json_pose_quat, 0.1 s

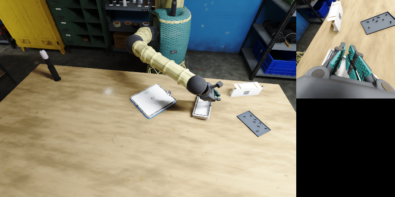R 899 67 101, -24 69 -69, 89 -12 -43, 12. Base. Camera 1467 -365 750, -68 7 -73, 11 99 -1
{"arm": {"position": [0.899, 0.067, 0.101], "rotation": [0.379, -0.739, -0.545, -0.117], "gripper": 0.012}, "base": [0.000, 0.000, 0.000]}

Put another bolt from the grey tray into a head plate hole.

{"arm": {"position": [0.922, 0.112, 0.100], "rotation": [0.392, -0.703, -0.564, -0.184]}}
